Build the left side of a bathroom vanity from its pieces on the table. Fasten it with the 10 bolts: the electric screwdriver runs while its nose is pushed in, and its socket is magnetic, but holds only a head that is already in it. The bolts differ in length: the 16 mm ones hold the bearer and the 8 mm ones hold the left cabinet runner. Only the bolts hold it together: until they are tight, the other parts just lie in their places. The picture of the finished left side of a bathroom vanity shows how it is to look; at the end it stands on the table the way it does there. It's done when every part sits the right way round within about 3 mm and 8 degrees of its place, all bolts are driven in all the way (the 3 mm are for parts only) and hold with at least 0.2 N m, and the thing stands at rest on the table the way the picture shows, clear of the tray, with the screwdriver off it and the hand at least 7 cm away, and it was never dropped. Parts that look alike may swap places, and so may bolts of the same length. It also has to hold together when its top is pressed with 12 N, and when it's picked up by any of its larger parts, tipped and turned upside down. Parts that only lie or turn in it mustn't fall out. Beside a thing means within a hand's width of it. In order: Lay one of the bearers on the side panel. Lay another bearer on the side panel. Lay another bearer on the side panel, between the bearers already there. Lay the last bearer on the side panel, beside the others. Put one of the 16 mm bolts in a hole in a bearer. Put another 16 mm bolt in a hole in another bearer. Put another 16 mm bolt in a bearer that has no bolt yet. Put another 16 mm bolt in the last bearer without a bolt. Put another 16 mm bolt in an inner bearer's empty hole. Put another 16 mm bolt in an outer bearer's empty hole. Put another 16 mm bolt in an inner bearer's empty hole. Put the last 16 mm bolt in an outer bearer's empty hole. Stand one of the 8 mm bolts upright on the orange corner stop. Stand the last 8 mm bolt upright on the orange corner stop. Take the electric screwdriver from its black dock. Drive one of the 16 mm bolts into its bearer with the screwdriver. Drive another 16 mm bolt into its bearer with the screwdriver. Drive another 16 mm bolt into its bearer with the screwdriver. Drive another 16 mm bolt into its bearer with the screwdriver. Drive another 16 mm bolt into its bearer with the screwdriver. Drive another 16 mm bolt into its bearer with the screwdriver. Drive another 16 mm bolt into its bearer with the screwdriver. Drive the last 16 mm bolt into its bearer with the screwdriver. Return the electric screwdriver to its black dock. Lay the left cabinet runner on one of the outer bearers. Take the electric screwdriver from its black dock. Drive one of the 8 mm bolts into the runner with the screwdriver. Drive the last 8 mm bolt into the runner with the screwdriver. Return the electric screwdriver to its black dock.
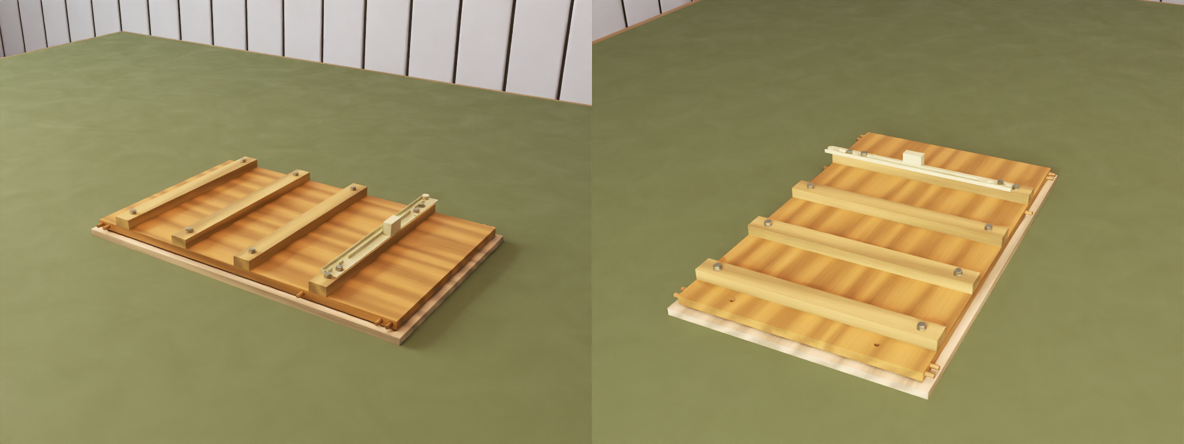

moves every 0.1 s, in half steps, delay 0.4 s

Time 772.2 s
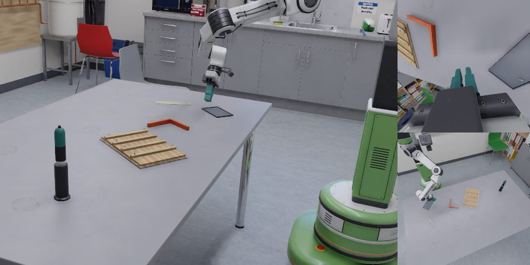C521 R518660773484584449541553574011e522564735

R531498529481538466500
R532498528480536465500
R532500531480534465500
R530502532481534463500
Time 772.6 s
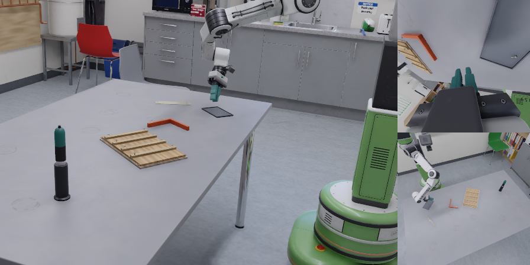C521 R525660779487579440571549550011e520565748

R531506529483534462500
R529512528483532462500
R526522530484530463500e520524562
R525534529485526468500
